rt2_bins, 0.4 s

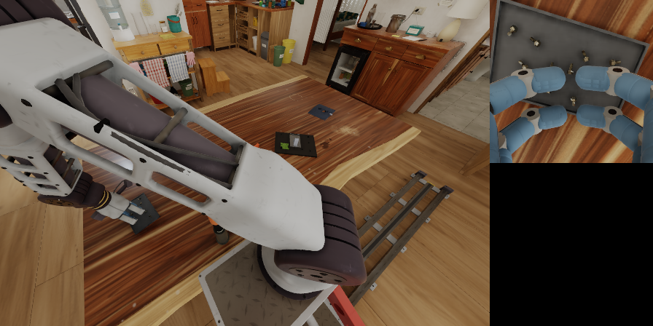R 713 351 794, 9 -15 -98, -88 -48 0, 7, tips 18 -12 130, 18 11 130, -18 12 130, -18 -12 130. Base. Head -34 50. Camera 270 147 1388, 53 -36 -77, -56 -83 0

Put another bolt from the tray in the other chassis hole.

0 128 128 127 128 128 128 241 128 128 128 128 128 128 128 128 128 128 128 128 128 128 128 128 128
